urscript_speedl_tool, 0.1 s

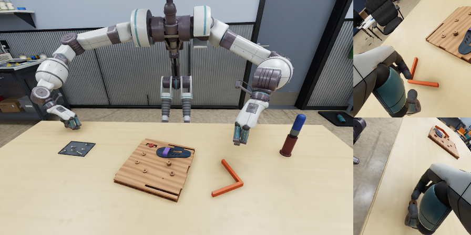R -656 550 796, -1 100 0, 94 0 -33, 5, tips 24 39 133, 27 74 135, 9 55 81. L 244 416 493, 0 100 1, 57 -1 82, 16, tips 24 -33 133, 26 -84 135, 9 -54 93. Base. Camera 550, -2 52 85, 100 3 0

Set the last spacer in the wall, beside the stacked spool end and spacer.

speedl(in_tool([0.000, -0.001, -0.037, 0.00, 0.00, 0.00]), a=5) # right
rq_move(254) # right
set_thumb([0.000, 0.000, 0.000]) # right
set_index([0.000, 0.000, 0.000]) # right
set_middle([0.000, 0.000, 0.000]) # right
speedl(in_tool([0.000, 0.000, 0.000, 0.00, 0.00, 0.00]), a=5) # left
rq_move(222) # left
set_thumb([0.000, 0.000, 0.000]) # left
set_index([0.000, 0.000, 0.000]) # left
set_middle([0.000, 0.000, 0.000]) # left
set_base([0.000, 0.000, 0.00])
